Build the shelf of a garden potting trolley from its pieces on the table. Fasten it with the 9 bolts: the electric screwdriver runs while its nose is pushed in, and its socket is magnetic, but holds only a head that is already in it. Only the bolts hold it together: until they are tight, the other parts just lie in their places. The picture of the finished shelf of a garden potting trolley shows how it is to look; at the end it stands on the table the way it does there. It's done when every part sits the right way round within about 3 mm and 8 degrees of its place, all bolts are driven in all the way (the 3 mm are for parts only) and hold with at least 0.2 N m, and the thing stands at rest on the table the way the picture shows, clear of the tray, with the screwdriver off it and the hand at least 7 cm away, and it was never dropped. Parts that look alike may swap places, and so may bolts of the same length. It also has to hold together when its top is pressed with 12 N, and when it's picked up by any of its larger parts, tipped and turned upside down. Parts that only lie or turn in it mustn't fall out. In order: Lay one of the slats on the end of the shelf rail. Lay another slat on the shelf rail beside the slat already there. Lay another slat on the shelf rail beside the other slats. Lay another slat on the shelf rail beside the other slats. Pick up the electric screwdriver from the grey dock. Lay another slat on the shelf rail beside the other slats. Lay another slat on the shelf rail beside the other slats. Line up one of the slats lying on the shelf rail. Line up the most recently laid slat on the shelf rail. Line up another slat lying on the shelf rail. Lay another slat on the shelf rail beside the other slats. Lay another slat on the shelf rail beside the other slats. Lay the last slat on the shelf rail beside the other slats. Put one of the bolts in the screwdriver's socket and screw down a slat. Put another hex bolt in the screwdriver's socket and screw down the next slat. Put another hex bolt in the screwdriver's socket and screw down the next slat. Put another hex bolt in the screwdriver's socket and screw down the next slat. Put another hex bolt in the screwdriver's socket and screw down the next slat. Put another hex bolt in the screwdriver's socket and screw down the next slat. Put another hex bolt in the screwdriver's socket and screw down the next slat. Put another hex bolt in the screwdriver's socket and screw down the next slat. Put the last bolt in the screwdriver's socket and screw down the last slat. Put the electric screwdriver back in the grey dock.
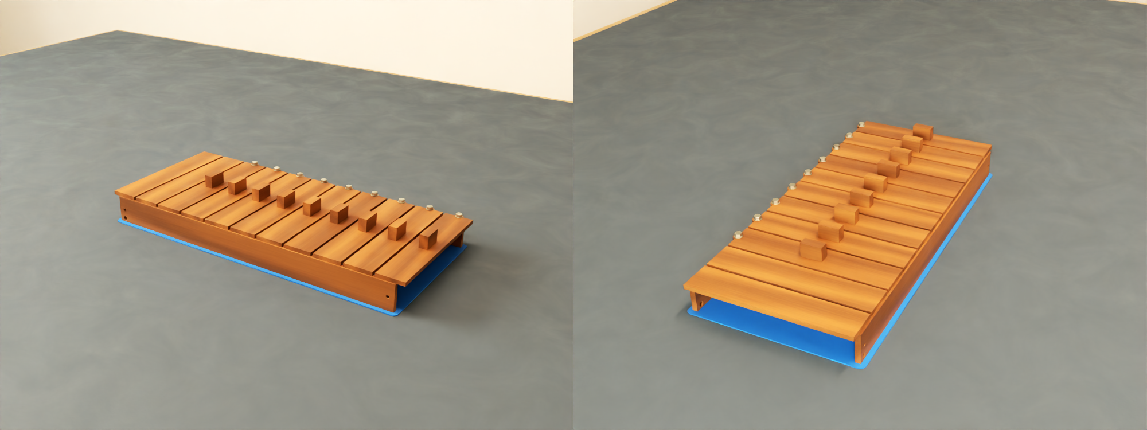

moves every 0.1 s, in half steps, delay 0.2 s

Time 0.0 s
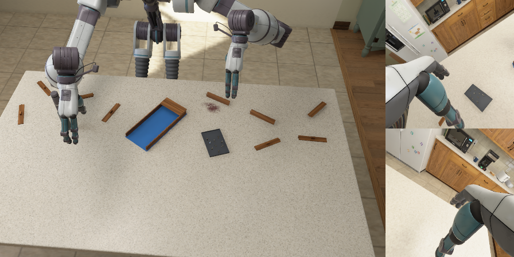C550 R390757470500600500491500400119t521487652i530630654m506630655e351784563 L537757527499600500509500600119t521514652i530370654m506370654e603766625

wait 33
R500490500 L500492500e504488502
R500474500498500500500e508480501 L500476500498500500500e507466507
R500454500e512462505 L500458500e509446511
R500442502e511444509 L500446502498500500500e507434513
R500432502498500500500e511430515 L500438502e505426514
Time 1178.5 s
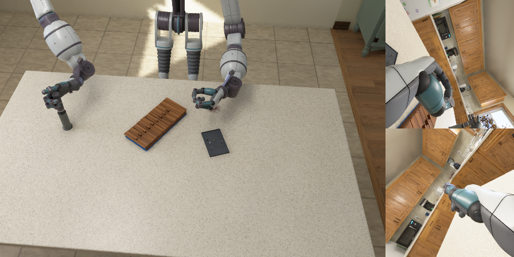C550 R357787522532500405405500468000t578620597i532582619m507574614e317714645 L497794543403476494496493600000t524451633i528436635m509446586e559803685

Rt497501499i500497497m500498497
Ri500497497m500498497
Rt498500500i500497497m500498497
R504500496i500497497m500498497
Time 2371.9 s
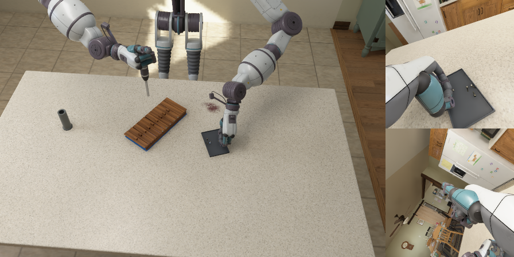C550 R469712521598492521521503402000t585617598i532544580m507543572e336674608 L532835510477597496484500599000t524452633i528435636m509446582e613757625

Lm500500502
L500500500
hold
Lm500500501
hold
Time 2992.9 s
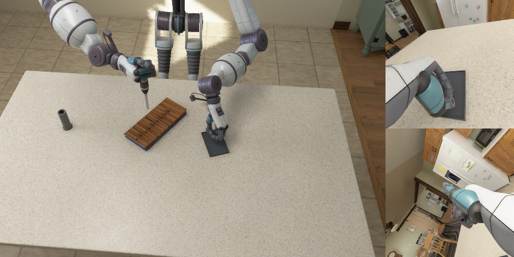C550 R470713502599497512512504401000t585617598i532544579m507542572e343677601 L523833514482597486436499576000t525452633i528435635m509446586e580790639

Lt500498499
hold
hold
hold
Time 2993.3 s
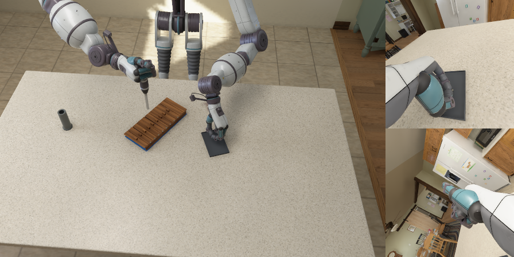C550 R470713502599497512512504401000t585617598i532544579m507542572e343677601 L523833514482597486436499576000t525452633i528436635m509446586e580790639

hold
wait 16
L500490500
L498464500
L490448497497502506500
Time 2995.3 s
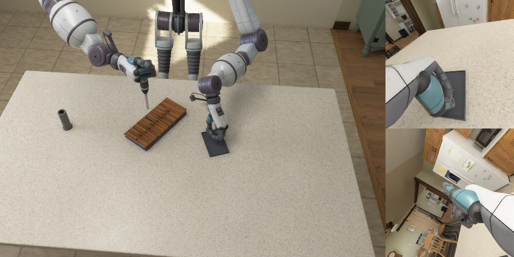C550 R470713502599497512512504401000t585617598i532544579m507542572e343677601 L523833515482597486436499576000t525452633i528435636m509446586e580790639

L475456494494506519500
L463470493490510529500e509500513
L459474489489510533500
L457472488487510535500
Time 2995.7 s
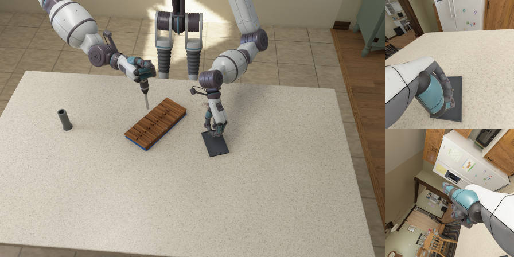C550 R470713502599497512512504401000t585617598i532544579m507542572e343677601 L518824513473595483438496578000t524452633i528435636m509446586e580789639

L455476490487512537500
L455480490487512537500
L457478488487510535500
L455478488487510535500
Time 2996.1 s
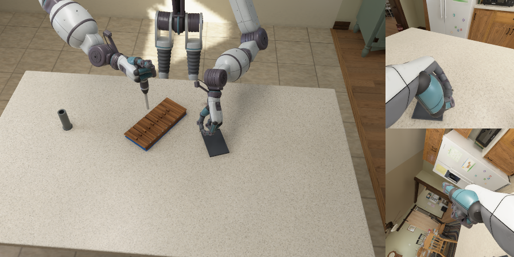C550 R470713502599497512512504401000t585617598i532544579m507542572e343677601 L508818511448583479447489584000t524452633i528435636m509446586e581790642

L455478488487512535500e503502508
L455480488487512537500
L455480488487510537500
L453480488487510537500
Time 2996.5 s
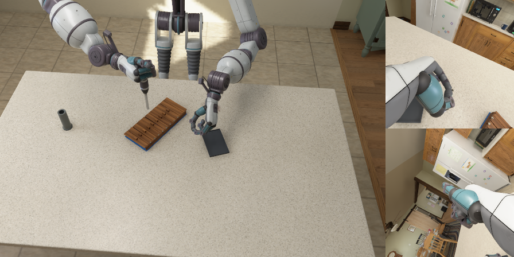C550 R470713502599497512512504401000t585617598i532544579m507542572e343677601 L497812508428565477458484589000t524451633i528435636m509446586e580791645

L451480488487512535500
L453480488487512535500
L453482486489512537500
L455482486489510535500
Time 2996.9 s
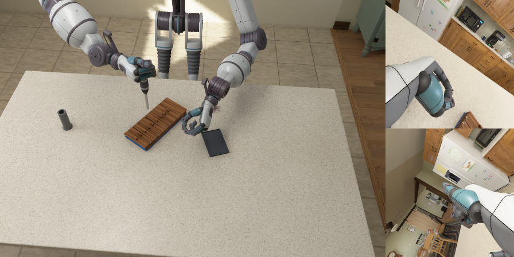C550 R470713502599497512512504401000t585617598i532544579m507542572e343677601 L486807505412542479470483594000t524451633i528435636m509446586e580791643

L465484489490508529500i500502499e525470460
L469488493492506523500
L471490490492506521500
L475494490495504516500e501484468
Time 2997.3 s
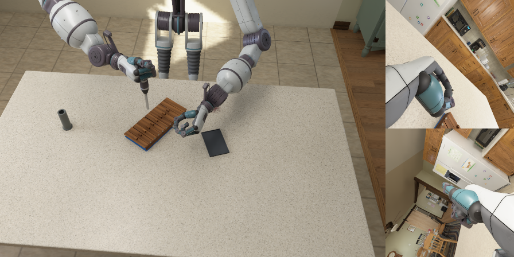C550 R470713502599497512512504401000t585617598i532544579m507542572e343677601 L476802502403519483480485597000t524451633i528436635m509446586e583787636

L485494489497504514500e443540519
L480496500495506514500
L482490498493504515500
L481488494495502514500
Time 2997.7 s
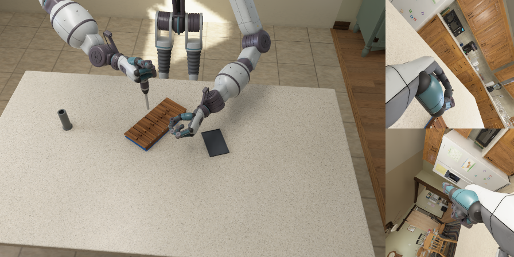C550 R471714502599497512512504401000t585617598i532544579m507542572e343677601 L471800501401507487486486598000t524451633i528436635m509446586e581785631

R516500499 L471490492494506519500e413534513
R536502497 L463490489492508525500
R546498496 L465488489492506523500
R544498496e520512480 L475490494493504517500
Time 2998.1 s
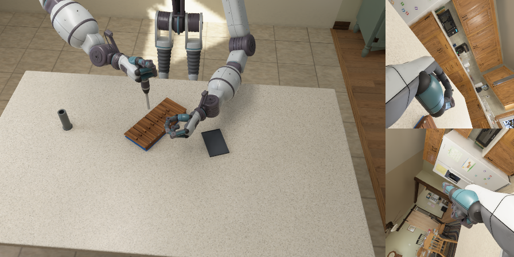C550 R473713502599497512512504401000t585617598i532544579m507542572e343677600 L466797500401493491492490599000t524451633i528436635m509446586e564794636

R532498497 L488494499497502510500
R514496501
L500498500
L500498500
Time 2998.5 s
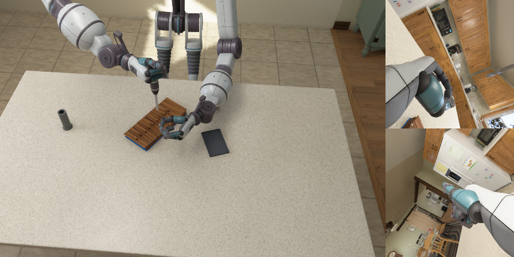C550 R481713501599497512512504401000t585617598i532544579m507542572e347680596 L462795498402482494495493600000t524451633i528436635m509446586e548798636

hold
hold
hold
hold
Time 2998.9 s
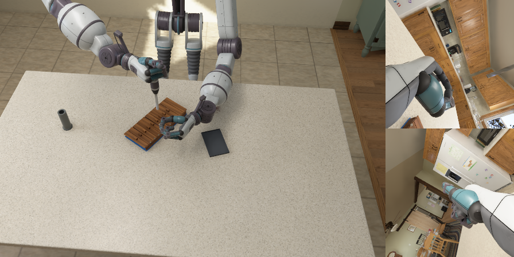C550 R480713501599497512512504401000t585617598i532544579m507542572e347680596 L462795499402482494495493600000t524451633i528436635m509446586e548798636

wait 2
R500500500
hold
Lt499499499
hold
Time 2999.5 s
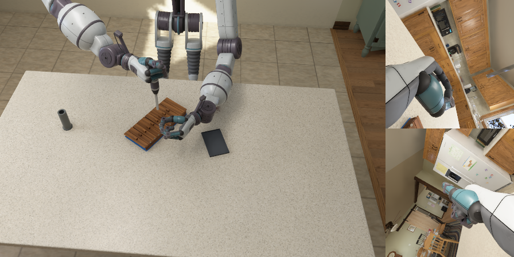C550 R480713501599497512512504401000t585617598i532544579m507542572e347680596 L462794498402482494495493600000t524451633i528436635m509446586e548798636

hold
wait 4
Lt501498499
hold
hold
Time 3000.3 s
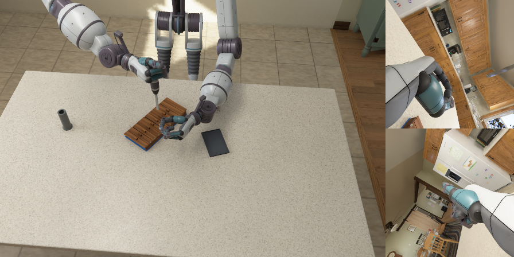C550 R480713501599497512512504401000t585617598i532544579m507542572e347681596 L462795498402482494495493600000t523452633i528436635m509446586e548798636

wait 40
Li500501499
hold
Lt501498500
hold
hold
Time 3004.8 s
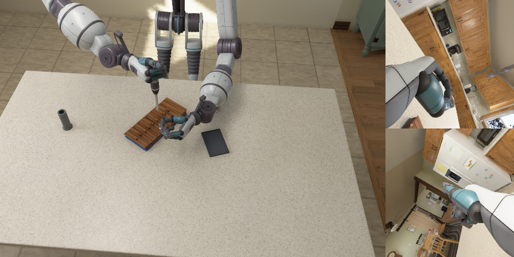C550 R480713501599497512512504401000t585617598i532544579m507542572e347681596 L462794498402482494495493600000t524452633i528436635m509446586e548798636

hold
hold
hold
hold
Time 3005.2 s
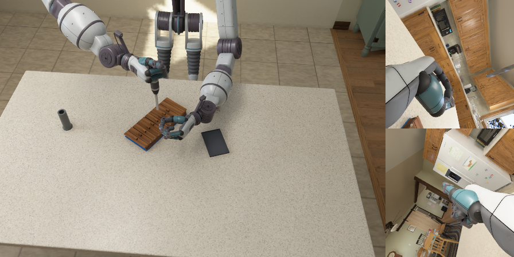C550 R480713501599497512512504401000t585617598i532544579m507542572e347681596 L462794498402482494495493600000t524451633i528436635m509446586e548798636

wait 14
Li500501500
hold
hold
hold
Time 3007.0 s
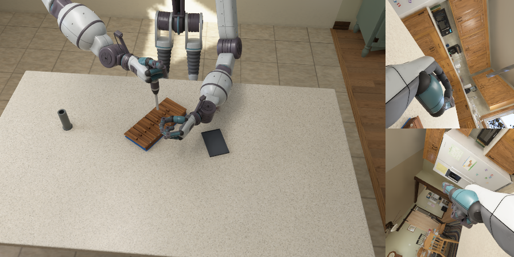C550 R480713501599497512512504401000t585617598i532544579m507542572e347681596 L462794498402482494495493600000t524451633i528435636m509446586e548798636

hold
hold
hold
hold
hold
hold
hold
hold
hold
hold
hold
hold
hold
hold
hold
hold
hold
hold
Lt500498499
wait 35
R502504500500502502500
R502512498500506502500
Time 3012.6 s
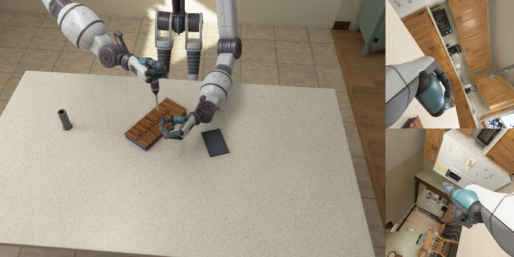C550 R480713501599497512512504401000t585617598i532544579m507542572e347681596 L462794498402482494495493600000t524451633i528435636m509446586e548798636

R502524496498514502500e487564509
R501534494498520500500e485592515
R500540496498520500500e489588515
R502536496498518502500
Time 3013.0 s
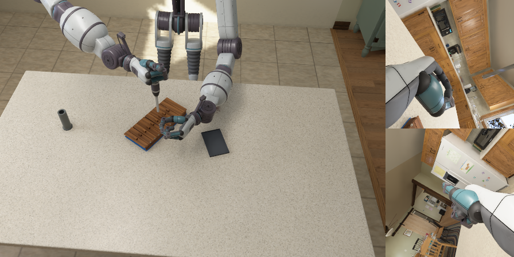C550 R481717500600498505505504400000t585617598i532544579m507542572e346687597 L462795499402482494495492600000t524451633i528435636m509446586e548798636

R506538496500518502500e504538504
R506540496500520502500
R504542496498518502500
R503544494498516502500
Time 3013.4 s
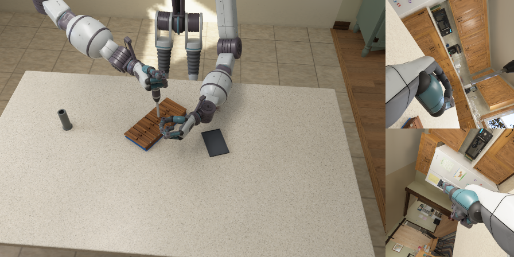C550 R481726498600498491491504400000t585617598i532544579m507542572e345702599 L462794498402482494495493600000t524451633i528435636m509446586e548798636

R502538496500510502500
R500520498
hold
hold
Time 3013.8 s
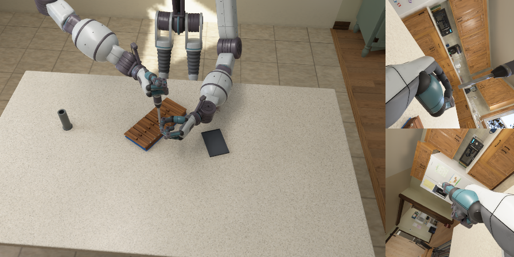C550 R482734497598498482482503402000t585617598i532544579m507542572e348702597 L462795498402482494495493600000t524451633i528435636m509446586e548798636

hold
hold
R500500500
hold
hold
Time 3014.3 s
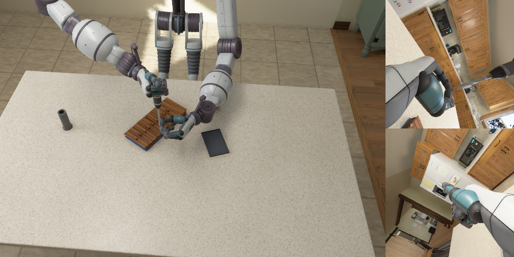C550 R482735497598498482482503402000t585617598i532544579m507542572e348702597 L462794498402482494495493600000t524451633i528435636m509446586e548798636

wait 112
R500500500
R498506500
R496510500
R496512498
